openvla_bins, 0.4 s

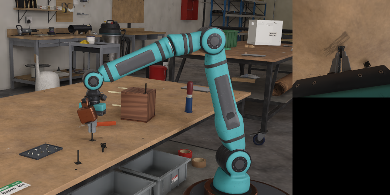R -238 142 1696, -4 98 20, 97 9 -23, 6. Base. Camera 555, 3 -98 -21

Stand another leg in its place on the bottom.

128 121 126 129 130 129 0 128 128 128
